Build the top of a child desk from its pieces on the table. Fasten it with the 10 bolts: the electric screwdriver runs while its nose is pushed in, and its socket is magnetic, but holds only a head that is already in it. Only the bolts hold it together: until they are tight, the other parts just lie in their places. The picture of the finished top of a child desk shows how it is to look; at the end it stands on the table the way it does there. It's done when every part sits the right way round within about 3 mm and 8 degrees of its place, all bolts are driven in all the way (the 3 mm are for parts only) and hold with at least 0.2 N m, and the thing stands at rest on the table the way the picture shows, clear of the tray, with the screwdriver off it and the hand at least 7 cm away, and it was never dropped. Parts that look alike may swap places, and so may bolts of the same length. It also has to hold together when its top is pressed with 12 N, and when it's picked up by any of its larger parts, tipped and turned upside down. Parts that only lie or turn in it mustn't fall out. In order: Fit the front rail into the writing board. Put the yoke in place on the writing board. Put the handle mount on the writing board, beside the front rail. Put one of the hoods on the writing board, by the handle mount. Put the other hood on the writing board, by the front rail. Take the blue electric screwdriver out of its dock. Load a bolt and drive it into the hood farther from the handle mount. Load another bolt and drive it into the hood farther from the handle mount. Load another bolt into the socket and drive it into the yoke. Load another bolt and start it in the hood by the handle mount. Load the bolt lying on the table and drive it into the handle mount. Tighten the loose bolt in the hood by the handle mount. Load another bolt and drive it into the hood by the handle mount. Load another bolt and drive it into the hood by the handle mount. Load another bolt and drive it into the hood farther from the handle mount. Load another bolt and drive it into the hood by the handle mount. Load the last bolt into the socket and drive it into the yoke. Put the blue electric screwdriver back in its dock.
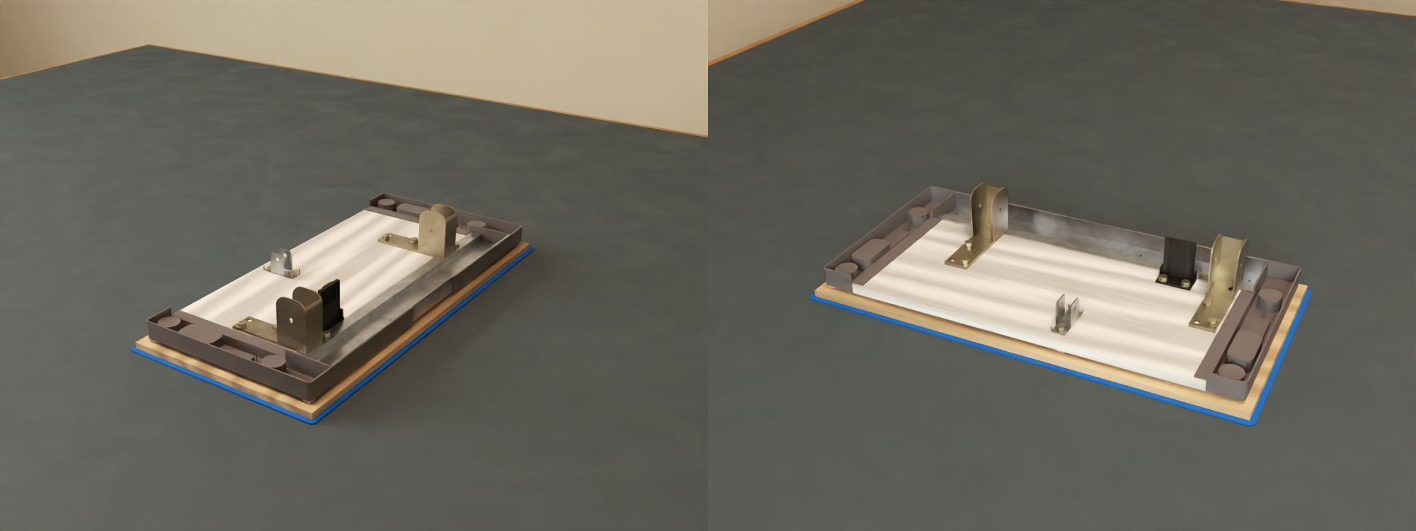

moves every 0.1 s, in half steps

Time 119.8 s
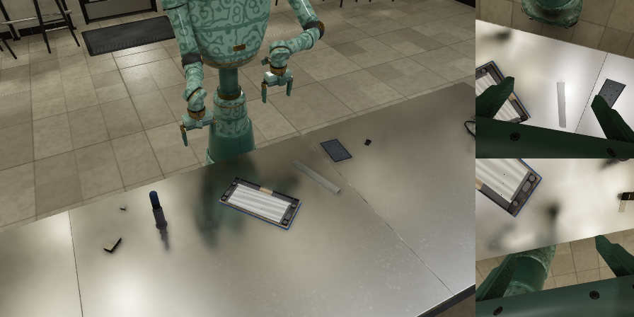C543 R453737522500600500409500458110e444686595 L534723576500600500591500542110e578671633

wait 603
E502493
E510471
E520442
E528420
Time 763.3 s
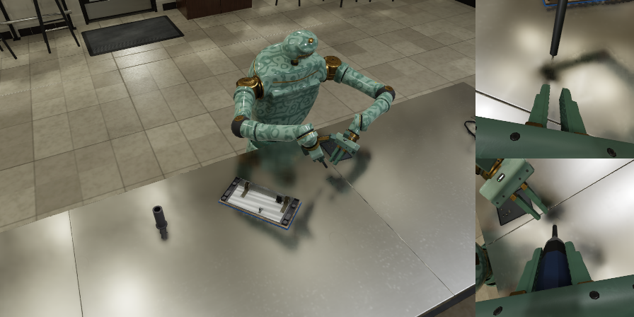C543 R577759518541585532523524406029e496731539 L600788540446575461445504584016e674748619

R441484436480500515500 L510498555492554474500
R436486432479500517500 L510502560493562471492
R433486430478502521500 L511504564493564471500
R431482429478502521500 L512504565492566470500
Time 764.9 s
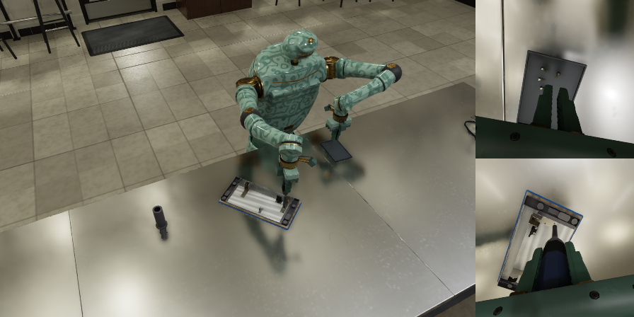C543 R539761477500600500517500401029e506723540 L612792585499600500594501533009e674720620

hold
L499500502
hold
hold
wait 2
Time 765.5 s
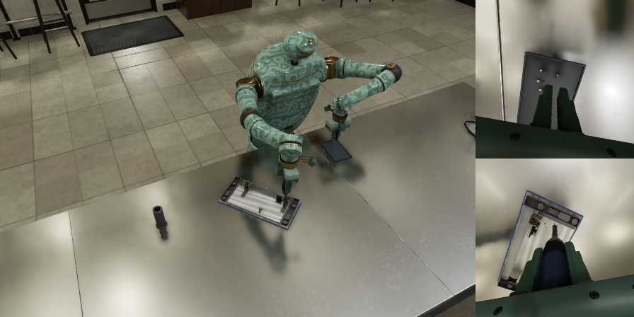C543 R539761477500600500517500401029e506723540 L612793586500600500595500532009e673719620

hold
hold
hold
hold
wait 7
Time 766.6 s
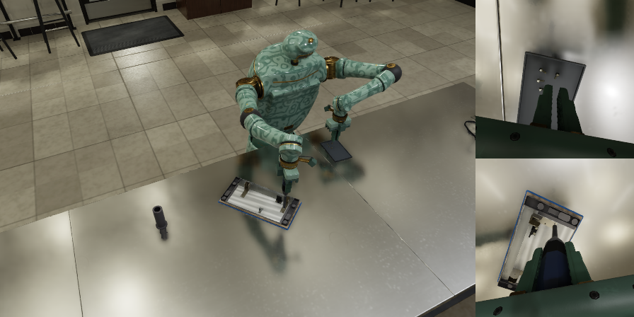C543 R539761477500600500517500401029e506723540 L612793586500600500595500532009e673719620

hold
hold
hold
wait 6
R499498502 L499500502
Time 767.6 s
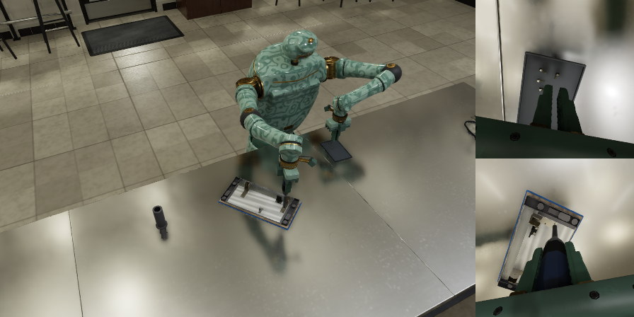C543 R539761477500600500517500401029e506723540 L612793586500600500595500532009e673719620

R499502502 L499512502
R499508502 L499524502
R498512504 L499532502
R498516504 L499536502
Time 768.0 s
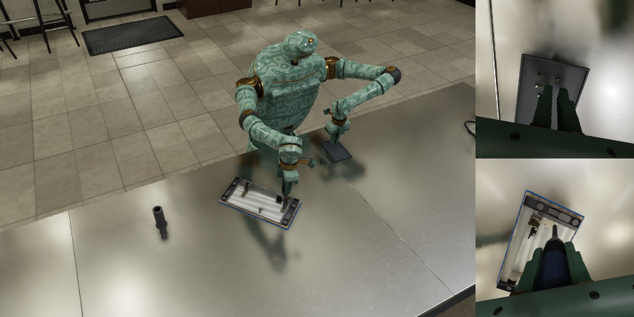C543 R539764478500600500517500401029e504725540 L612799586500600500595500532009e673722618

R499512502 L498526504
R499506502 L499514502
R499500502 L499506502
R499500502 L499502502
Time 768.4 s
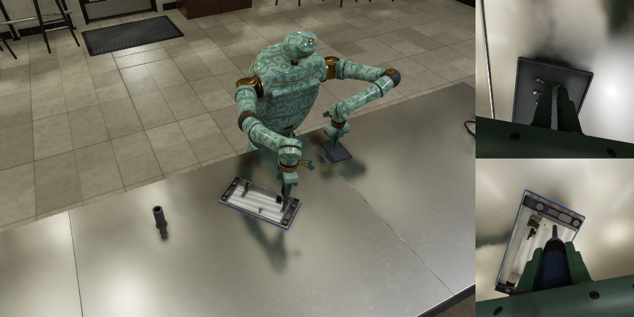C543 R538766478500600500517500401029e503726539 L612802586500600500595500532009e673725618

R499502502 L499500502
R499502502 L499500502500500500491
R499502502
hold
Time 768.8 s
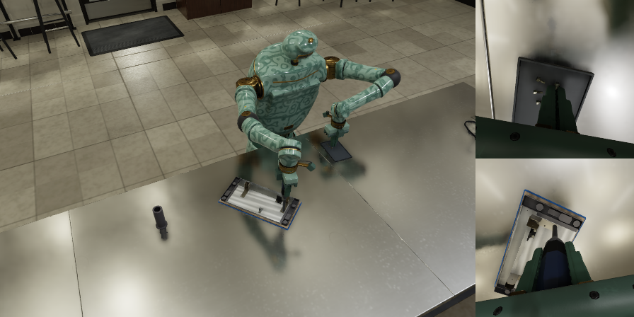C543 R538767478500600500517500401029e503727539 L611802586500600500595500532002e673725617

hold
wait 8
R499498502
R499500502 L499496502
R499504502 L499490502
